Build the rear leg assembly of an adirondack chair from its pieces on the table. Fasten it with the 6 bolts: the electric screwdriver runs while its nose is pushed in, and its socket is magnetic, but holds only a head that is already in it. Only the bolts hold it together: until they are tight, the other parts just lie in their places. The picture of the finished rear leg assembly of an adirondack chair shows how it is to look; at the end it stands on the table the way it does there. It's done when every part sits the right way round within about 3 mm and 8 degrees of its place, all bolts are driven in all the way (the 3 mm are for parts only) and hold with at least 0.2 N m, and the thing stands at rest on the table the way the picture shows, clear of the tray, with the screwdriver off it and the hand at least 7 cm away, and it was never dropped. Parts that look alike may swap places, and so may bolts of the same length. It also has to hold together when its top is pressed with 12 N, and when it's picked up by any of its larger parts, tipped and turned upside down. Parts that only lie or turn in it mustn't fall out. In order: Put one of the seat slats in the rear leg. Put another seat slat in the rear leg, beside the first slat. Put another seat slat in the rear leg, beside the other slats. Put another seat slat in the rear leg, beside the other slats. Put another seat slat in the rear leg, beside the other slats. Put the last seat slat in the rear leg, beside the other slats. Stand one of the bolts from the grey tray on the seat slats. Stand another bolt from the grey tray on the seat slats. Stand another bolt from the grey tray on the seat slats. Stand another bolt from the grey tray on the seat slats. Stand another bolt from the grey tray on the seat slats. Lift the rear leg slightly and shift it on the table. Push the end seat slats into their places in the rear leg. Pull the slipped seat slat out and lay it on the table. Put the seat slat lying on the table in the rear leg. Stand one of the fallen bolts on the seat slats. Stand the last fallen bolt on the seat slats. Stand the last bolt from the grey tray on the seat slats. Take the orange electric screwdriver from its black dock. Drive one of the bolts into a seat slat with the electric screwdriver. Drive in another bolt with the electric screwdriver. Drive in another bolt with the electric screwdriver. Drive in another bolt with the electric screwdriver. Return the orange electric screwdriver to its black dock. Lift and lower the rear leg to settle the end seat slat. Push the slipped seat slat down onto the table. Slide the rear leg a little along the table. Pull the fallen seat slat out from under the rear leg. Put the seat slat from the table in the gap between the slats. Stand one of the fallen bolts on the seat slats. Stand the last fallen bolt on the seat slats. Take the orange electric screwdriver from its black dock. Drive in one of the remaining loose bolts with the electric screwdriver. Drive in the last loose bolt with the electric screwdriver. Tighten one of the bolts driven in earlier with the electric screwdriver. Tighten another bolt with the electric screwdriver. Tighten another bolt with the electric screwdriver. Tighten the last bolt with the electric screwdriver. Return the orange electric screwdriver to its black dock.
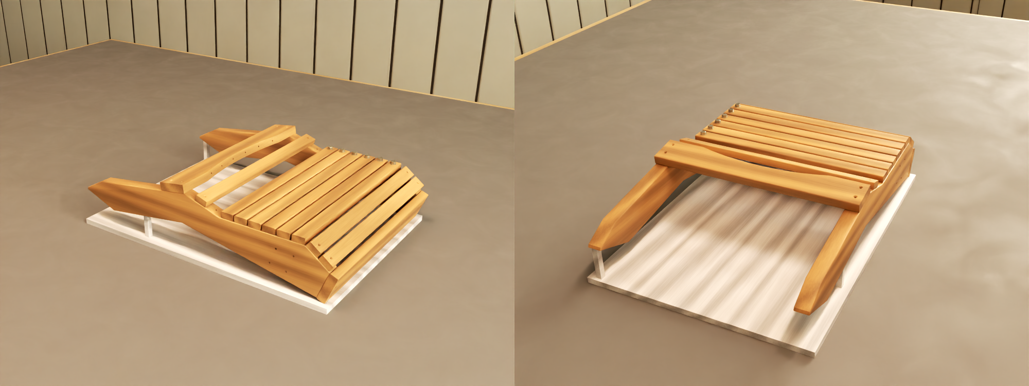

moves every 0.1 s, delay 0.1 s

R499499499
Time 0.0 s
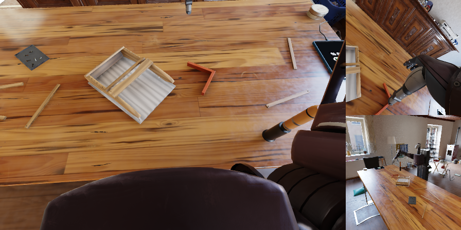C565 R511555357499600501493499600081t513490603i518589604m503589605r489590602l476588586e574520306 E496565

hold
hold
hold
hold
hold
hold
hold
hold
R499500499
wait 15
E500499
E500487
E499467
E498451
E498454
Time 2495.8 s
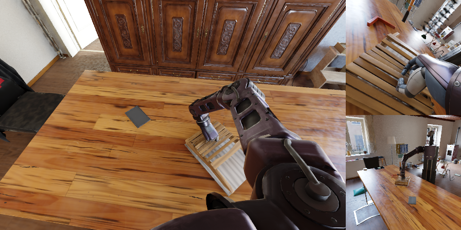C554 R550674343513599510557501418004t515527590i517548593m506538553r491536547l481535543e551578322 E476553

Rt500508496
hold
Ri500492495
hold
hold
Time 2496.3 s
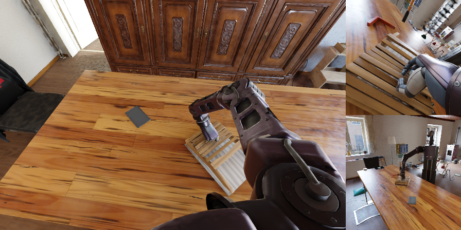C554 R550674343513599510557501418004t515527590i516548593m506538553r491536547l481535543e551578322 E476553

hold
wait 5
Ri502492496
hold
hold
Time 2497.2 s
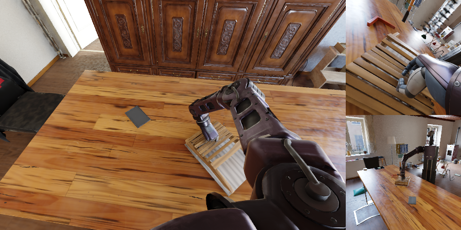C554 R550674343513599510557501418004t515527590i515547592m506538553r491536547l481535543e551578322 E476553

hold
Rt500508497i500492495
hold
hold
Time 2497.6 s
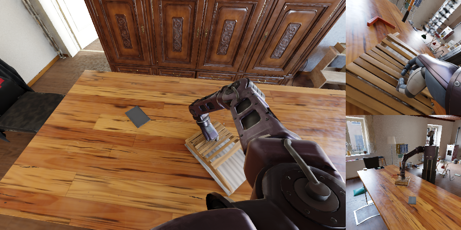C554 R550674343513599510557501418003t515527590i516547593m506538553r491536547l481535543e551578322 E476553

hold
hold
hold
hold
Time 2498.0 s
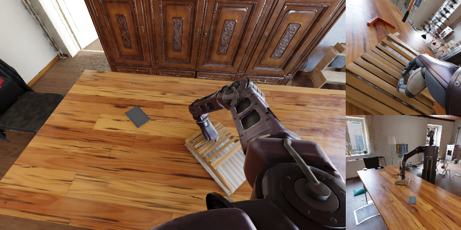C554 R550674343513599510557501418003t514527591i515546592m506538553r491536547l481535543e551578322 E476553

hold
hold
hold
Ri501495498
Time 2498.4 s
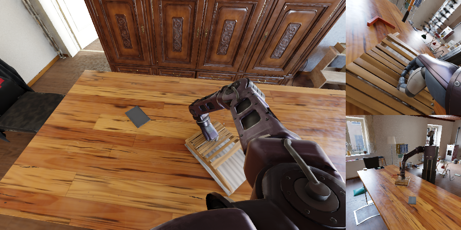C554 R550674343513599510557501418000t515532589i516542589m506538553r491536547l481535543e551578322 E476553

Rt501504499i501496499l501500500
R500500499
Rt501505498i501496498
Rt501506498i500495498
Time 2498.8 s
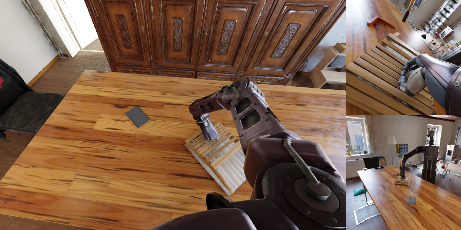C554 R550674343513599510557501418000t515532589i518541590m506538553r491536547l482536543e551578322 E476553

hold
hold
Rt501507497i500495497
hold
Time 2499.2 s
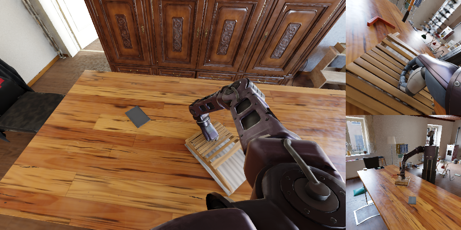C554 R550674343513599510557501418000t514533590i517541591m506538553r491536547l482536543e551578322 E476553

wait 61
R499499499t502509495i502493495
R499498499t503516490i503487489m500500502r501499501l500499501
R500499499t505523483i505481482m500500501
R500500499r500500501
Rr500501500l500500499
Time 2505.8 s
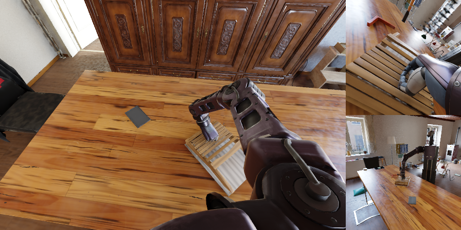C554 R550674343513599510557501418000t514533590i516541591m506538554r492536547l482535544e551578322 E476553

Rt505523482m500500499r500501499
Rt505522483
Ri505481482
Rt504520485i504482484
Rm500500501r500500501
Rt504521484l500500501
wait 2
Rt504520485r500499500
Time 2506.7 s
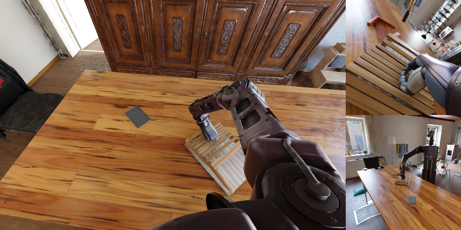C554 R550674343513599510557501418000t514534590i516541591m506538554r492536548l482535544e551578322 E476553

hold
hold
Ri504483484
hold
Ri504482484
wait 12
R500498499
R500497499i504483484
R499494499t503514490i503488490m500499502r500500502l500499501
R499492499t501501497i500502497m500500505r500499504l500499504
R499489499t500490500i498514500m500499507r500498507l500498506
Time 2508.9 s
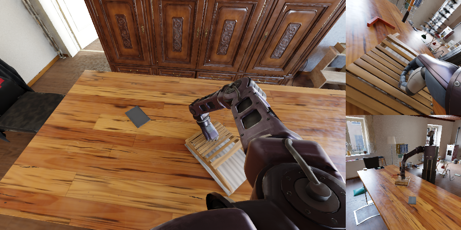C554 R550672343513599510557501418000t514534590i516541591m506537555r492535549l482534544e551578322 E476553

R500488499t500487502i498515501m500500504
R500489499
R500492499t500494501m500500502
Rr500500501
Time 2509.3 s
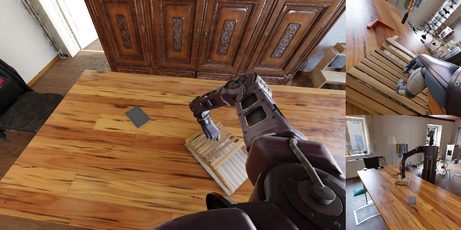C554 R550669343513599510557501418011t514523591i514556592m506537560r492533555l482533550e553574323 E476553

hold
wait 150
R500498499
R501496499t499492501i499508500
R504493500501500500500t498485505i498519507
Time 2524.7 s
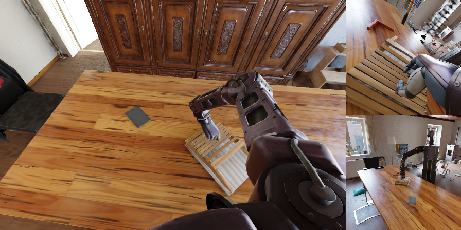C554 R550668343513599510557501418012t514522591i514557592m506537562r492533556l482533550e554573323 E476553

R509492502503499501500t499481510i498524513
R518494505505498502500t499481512i499517512
R525497508507498503500t500486508
R530498510508497503500i501502502
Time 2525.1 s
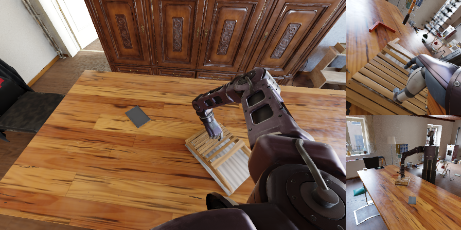C554 R554666345511598513558504418043t513503601i512581604m506537562r492533556l482533550e558570323 E476553

R531498511509497503500e530498489
R529499510509497503500
R524501508508498502500e525504487
R516504505
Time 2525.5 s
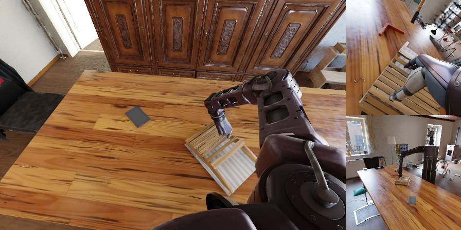C554 R565665349506597524560516422052t513496604i513583606m506537562r492533556l482533550e569569319 E476553

R508508502503499500500
R502510501
R499510500
R499506500
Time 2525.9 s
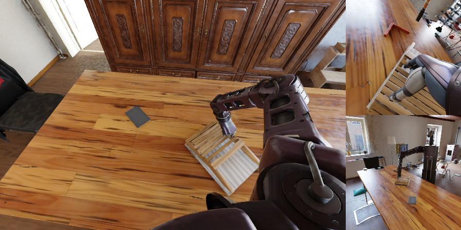C554 R569668351505596529561520424052t513495604i513583606m506537562r492533556l482533550e571571317 E476553

hold
hold
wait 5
R499500499
R498500500
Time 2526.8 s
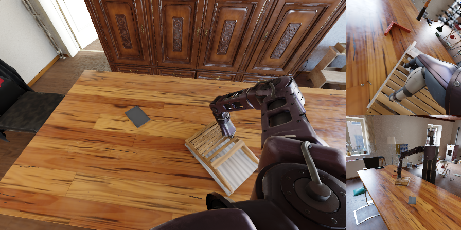C554 R569669351505595529561520424052t513495604i513583606m506537562r492533556l482533550e571572317 E476553

hold
R498499500
R498498500
R498498501
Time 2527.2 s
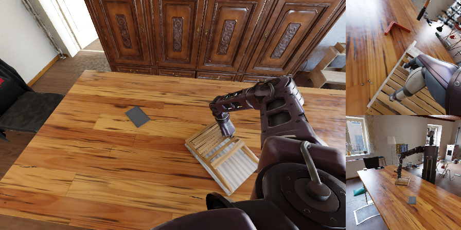C554 R569670352505596529561520424052t513495604i513583606m506537562r492533556l482533550e570573317 E476553

hold
R499500500
hold
hold
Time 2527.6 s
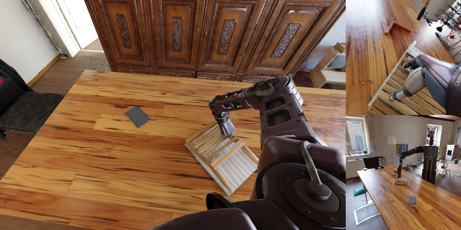C554 R569669352505596529561520424052t513495604i513583606m506537562r492533556l482533550e570573317 E476553

hold
hold
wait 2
R500498499
R500495498
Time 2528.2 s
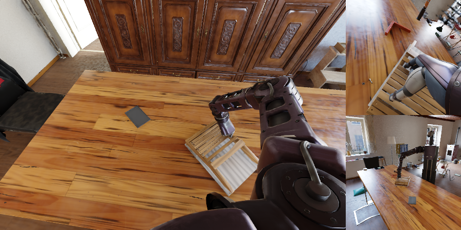C554 R569669352505595529561520424052t513495604i513583606m506537562r492533556l482533550e570573317 E476553

R500491497
R499488496
R498486495499501500500i500501499
R491491487497501497500t500506498i499494496
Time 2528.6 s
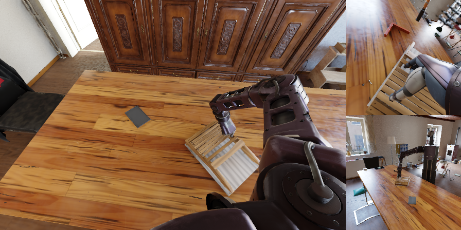C554 R569666351505595529561520424052t513495604i513583606m506537562r492533556l482533550e572571317 E476553

R482498476494502494500t501511492i500491490
R474505467492502492500t500513487i500491489
R471508462491503491500t500510488i501492488
R476508467492503492500t499506495i500494496
